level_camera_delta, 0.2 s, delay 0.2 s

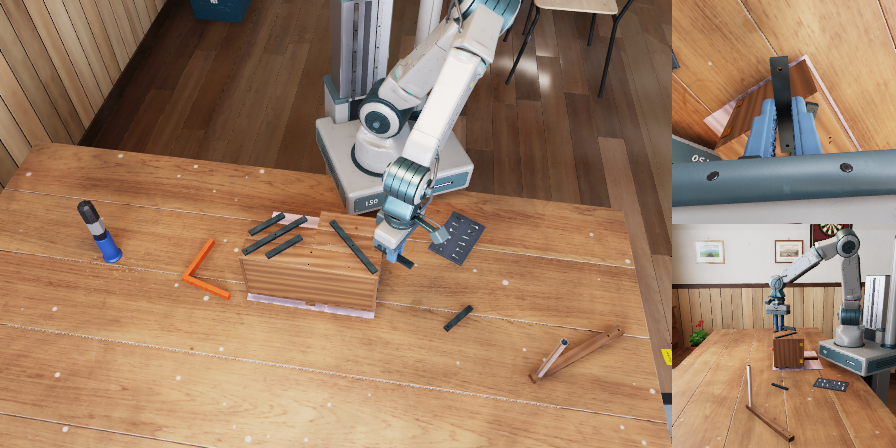R 126 940 637, 0 100 0, -61 0 -79, 13. Base. Camera 1937, 0 80 60, 100 0 0

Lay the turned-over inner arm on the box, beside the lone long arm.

R410505524500532500488 B500500500
